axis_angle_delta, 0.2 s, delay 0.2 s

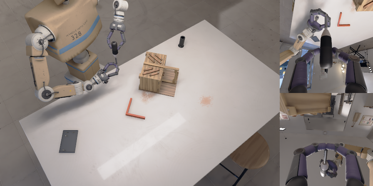R 362 -16 970, 37 90 22, -92 38 -1, 0, tips 0 -6 130, 0 5 130. L 360 -17 1135, 20 -63 -75, 95 32 -2, 28, tips 0 22 145, 0 -23 146. Base. Camera 996 -780 2135, -28 47 -84, 85 52 0

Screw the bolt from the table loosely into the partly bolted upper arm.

right position: 0.0 0.0 0.1; thumb: 0.0 0.4 -0.3; index: 0.0 -0.3 -0.1
left position: 0.0 0.0 -0.4; gripper: 1.3; thumb: 0.0 -2.9 -1.4; index: 0.0 4.0 -2.2
base: 0.0 0.0 0.0
